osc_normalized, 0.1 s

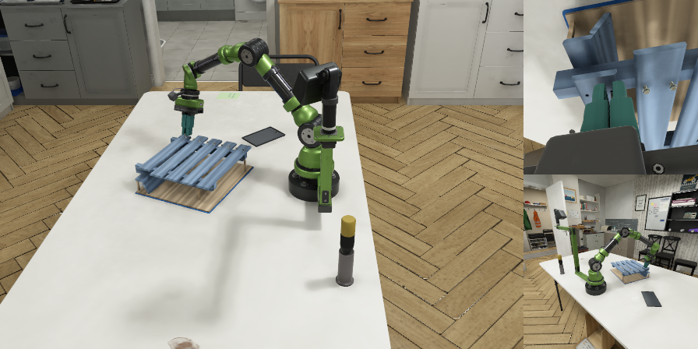R 460 -190 114, 12 30 -94, -93 36 0, 6. Camera 27 1501 971, 8 -85 -52, -100 -8 -3

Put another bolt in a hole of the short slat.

[0.002, 0.005, -0.005, 0.000, 0.000, 0.000, 1.00]
